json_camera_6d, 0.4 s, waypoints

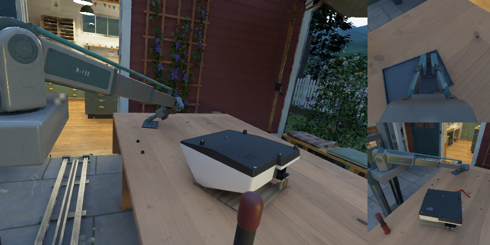R -229 -18 1416, -83 41 37, 30 -22 93, 11. Base. Camera 1163, 10 -96 -26
{"arm": {"position": [-0.229, -0.018, 1.416], "rotation": [-0.467, -0.882, -0.062, 0.301, -0.225, 0.927], "gripper": 0.011}, "base": [0.000, 0.000, 0.000]}

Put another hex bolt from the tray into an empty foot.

{"arm": {"position": [-0.229, -0.015, 1.417], "rotation": [-0.467, -0.882, -0.062, 0.301, -0.225, 0.927], "gripper": 0.006}, "base": [0.000, 0.000, 0.000]}
